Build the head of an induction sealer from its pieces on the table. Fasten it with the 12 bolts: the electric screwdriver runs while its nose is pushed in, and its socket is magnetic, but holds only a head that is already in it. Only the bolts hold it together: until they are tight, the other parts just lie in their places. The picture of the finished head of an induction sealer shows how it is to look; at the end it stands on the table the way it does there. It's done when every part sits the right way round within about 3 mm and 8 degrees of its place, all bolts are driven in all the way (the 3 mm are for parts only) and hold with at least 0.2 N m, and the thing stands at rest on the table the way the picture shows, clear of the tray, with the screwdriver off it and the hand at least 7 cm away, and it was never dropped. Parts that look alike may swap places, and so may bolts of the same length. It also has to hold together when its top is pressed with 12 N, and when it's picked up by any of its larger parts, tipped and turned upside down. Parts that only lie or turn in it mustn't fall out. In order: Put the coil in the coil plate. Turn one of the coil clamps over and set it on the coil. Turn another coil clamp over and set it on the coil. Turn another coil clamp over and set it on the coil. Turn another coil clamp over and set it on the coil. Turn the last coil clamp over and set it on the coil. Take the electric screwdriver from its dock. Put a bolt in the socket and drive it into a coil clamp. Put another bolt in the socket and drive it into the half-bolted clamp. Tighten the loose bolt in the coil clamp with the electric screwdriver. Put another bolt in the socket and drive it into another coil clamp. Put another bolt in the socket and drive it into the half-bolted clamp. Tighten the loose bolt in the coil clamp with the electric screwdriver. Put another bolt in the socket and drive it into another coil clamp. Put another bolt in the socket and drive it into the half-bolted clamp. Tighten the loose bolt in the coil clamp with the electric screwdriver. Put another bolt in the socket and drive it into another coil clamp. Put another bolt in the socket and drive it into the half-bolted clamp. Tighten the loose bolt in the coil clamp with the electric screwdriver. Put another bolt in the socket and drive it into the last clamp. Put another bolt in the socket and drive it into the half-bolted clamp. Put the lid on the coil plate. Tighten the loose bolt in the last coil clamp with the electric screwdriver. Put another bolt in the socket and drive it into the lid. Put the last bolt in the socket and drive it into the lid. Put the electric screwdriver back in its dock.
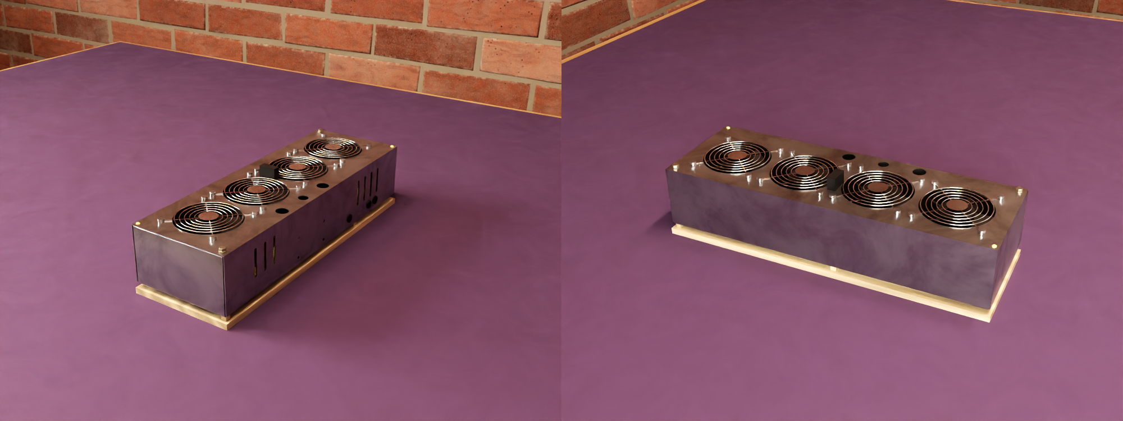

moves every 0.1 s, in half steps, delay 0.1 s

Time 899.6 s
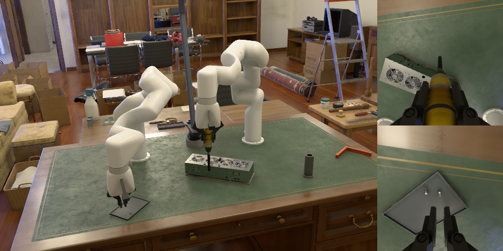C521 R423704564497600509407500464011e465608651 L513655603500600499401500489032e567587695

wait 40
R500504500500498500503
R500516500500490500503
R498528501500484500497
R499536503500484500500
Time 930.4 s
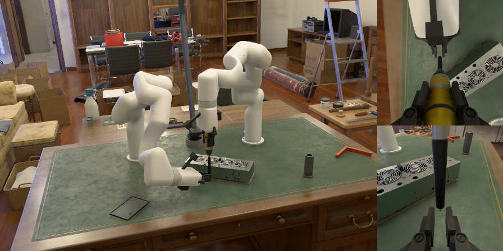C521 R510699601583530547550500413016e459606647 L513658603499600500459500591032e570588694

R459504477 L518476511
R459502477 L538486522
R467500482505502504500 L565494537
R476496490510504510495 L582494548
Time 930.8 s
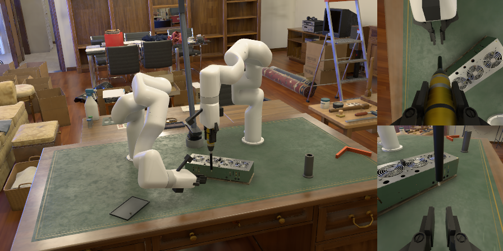C521 R502700597583531547549500413016e457608644 L518654606499600500459500591032e573583700

R480496488522510522500 L593496555
R471500484534518536500 L596500556
R462502482544526546505 L600500556
R460500481549532550500 L597498553
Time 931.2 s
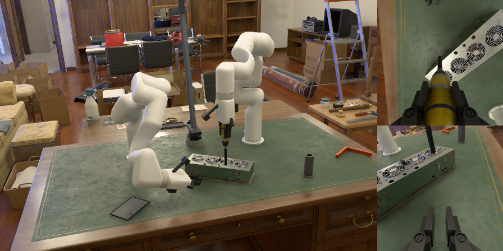C521 R497699595581537546538525411016e457607646 L537654617499600499459500591032e578577718

R456502479554538555500e501484513 L596498556
R458502478551540554500 L589498553
R459502477548542553500 L578498545
R460502479549544550500 L567502538
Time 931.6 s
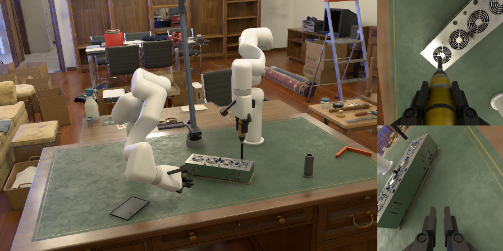C521 R488700590576551541499563423011e458604648 L555654629499600499459500591032e579575733

R458500478549548550500 L549506525
R458502478545550548500 L526510513
R458502478544554549500e508492514 L513508507
R455504477543556547500
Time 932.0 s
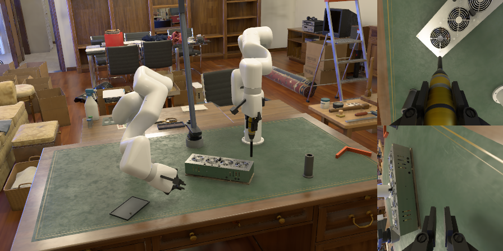C521 R480700586568564535452576456011e460603651 L564656633499600500459500591032e579576738

R457502476540558546500
R455502477539560545500
R455502477538564543500
R455502477534566540500
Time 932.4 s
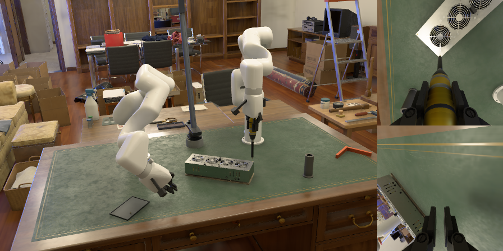C521 R470700581559576528420560504011e463604653 L564656634499600500459500591032e579576738

R460502479532566540500
R457500476531568538500
R455502477528570537500
R454502480526572534500
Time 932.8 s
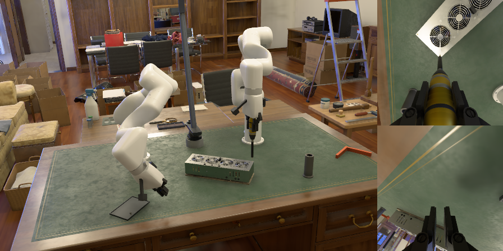C521 R462700576549585521422532554011e467606655 L564656633499600500459500591032e579576738

R457502481523574533500
R452502479522576531500
R460500479518576529500
R458500478516578528500
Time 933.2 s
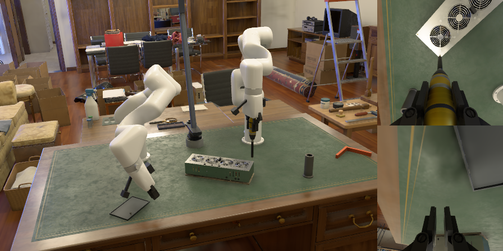C521 R453701572537592513457505590011e471609656 L564656633499600500459500591032e579576738

R459498477512578525500
R459500480511578524500
R464498481508564518500
R474500487505550513500
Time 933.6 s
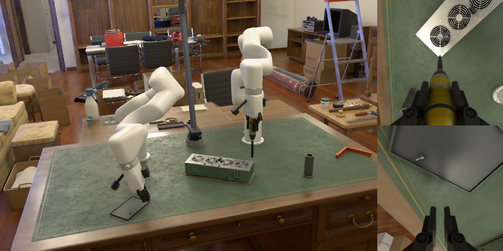C521 R444700567525597504511494599011e475613657 L564656633499600500459500591032e579576738

R476502490501542511500
R477502492501542511500
R479502491500540509500
R480500488500538509500
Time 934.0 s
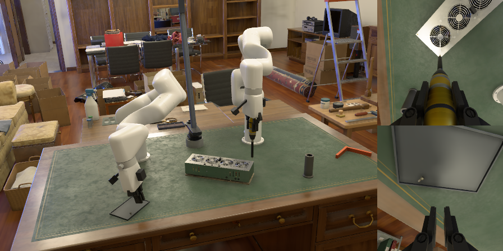C521 R439701565518598499541493591011e477616658 L564656633499600500459500591032e579576738

R480500488500538509500
R480502488499540507500
R475500489498546508500
R473504488498548508500
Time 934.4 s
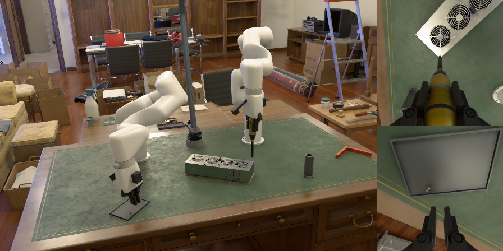C521 R435701563512599495565497576011e479619658 L564656633499600500459500591032e579576738

R481510490498538505500
R487516493497522504500
R496512497498510501500
hold
